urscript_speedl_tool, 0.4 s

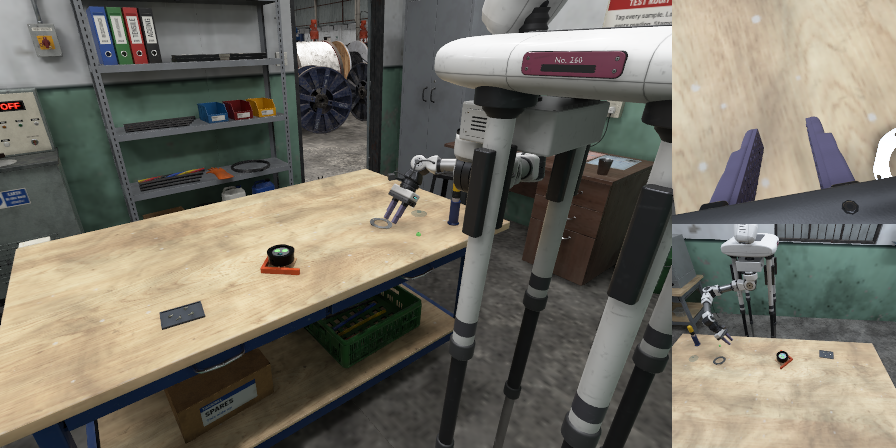R 192 584 1301, -50 82 -27, -49 -1 87, 38. Base. Camera 678, -1 42 91, 100 2 0

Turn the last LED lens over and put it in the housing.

speedl(in_tool([-0.111, -0.020, -0.051, -0.37, 0.44, 0.46]), a=5)
rq_move(167)
set_base([0.000, 0.000, 0.000])
